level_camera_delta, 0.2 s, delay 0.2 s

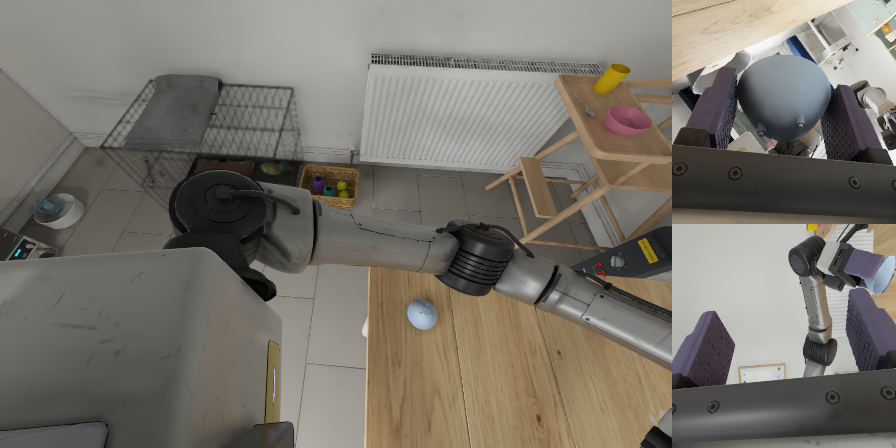R 318 239 -340, 67 8 74, 8 98 -18, 88. L 398 423 -145, -45 57 -69, 20 -69 -69, 66. Base. Camera 625, 0 87 50, 100 0 0

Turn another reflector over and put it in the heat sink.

R502517510501500490500 L497494491496499503495 B500500500
